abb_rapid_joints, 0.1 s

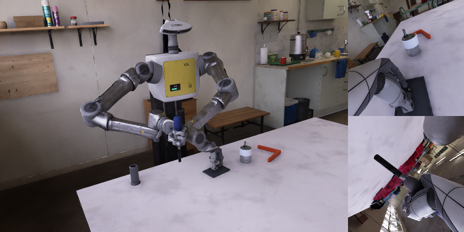R joints 28 65 -52 114 -31 -46 7, 683 -337 1010, 85 -53 -7, 52 85 -11, 0, tips 23 64 115, 22 42 72, 6 41 72, -10 35 69. L joints 79 -2 -100 65 88 -101 -155, 566 -56 768, 19 9 -98, 43 -90 0, 4, tips 17 -36 123, 19 -66 124, 7 -47 80, -11 -43 71. Torso joints 730. Base. Camera 1560 -777 1427, -86 42 -29, 46 88 -7
T_ROB_R: MoveAbsJ [27.6,65.0,-52.5,114.5,-30.9,-45.6,7.2], vmax, fine, tool0;
T_ROB_R: g_MoveTo 0.0;
T_ROB_R: Set_thumb [22.5,64.2,115.5];
T_ROB_R: Set_index [21.7,42.0,71.8];
T_ROB_R: Set_middle [5.9,41.4,71.6];
T_ROB_R: Set_ring [-9.9,34.5,68.8];
T_ROB_L: MoveAbsJ [79.2,-2.0,-99.6,65.3,87.6,-101.5,-155.3], vmax, fine, tool0;
T_ROB_L: g_MoveTo 3.8;
T_ROB_L: Set_thumb [17.3,-36.3,122.6];
T_ROB_L: Set_index [18.7,-65.8,124.2];
T_ROB_L: Set_middle [6.7,-46.6,80.2];
T_ROB_L: Set_ring [-10.7,-43.5,71.4];
Set_torso [730.3];
Set_base [0.0,0.0,0.0];

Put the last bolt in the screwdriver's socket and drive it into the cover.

T_ROB_R: MoveAbsJ [28.0,65.3,-52.6,114.8,-29.9,-45.8,6.9], vmax, fine, tool0;
T_ROB_R: Set_thumb [23.8,71.3,110.8];
T_ROB_R: Set_index [21.7,47.0,61.8];
T_ROB_R: Set_middle [5.2,49.4,61.5];
T_ROB_R: Set_ring [-11.2,46.7,57.1];
T_ROB_L: MoveAbsJ [77.8,-2.1,-98.1,64.6,86.0,-102.8,-155.3], vmax, fine, tool0;
T_ROB_L: g_MoveTo 3.9;
T_ROB_L: Set_thumb [17.4,-35.5,122.6];
T_ROB_L: Set_index [18.7,-65.5,124.2];
T_ROB_L: Set_middle [6.7,-46.7,80.5];
T_ROB_L: Set_ring [-10.7,-43.5,71.9];
Set_torso [728.3];
Set_base [0.0,-0.1,0.0];
